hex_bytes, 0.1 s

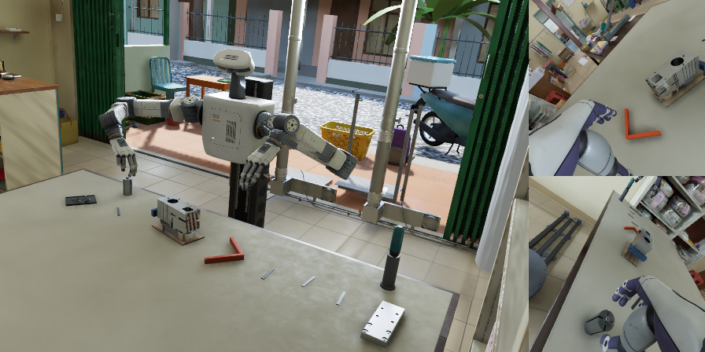R -516 673 1809, 0 100 0, 71 0 -71, 55, tips 15 12 124, 24 82 125, 6 82 125, -10 40 66, -21 39 60. L 16 544 1456, 0 100 0, 74 0 67, 96, tips 15 12 123, 21 -106 124, 4 -106 125, -13 -107 122, -28 -104 102. Base. Camera 778, 3 34 94, 100 -9 0

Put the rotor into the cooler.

8008008007FF7FE7236E2800800800800800800800800800800800800800800800800800800800800800000800800800800800800800800800800800800800800800800800800
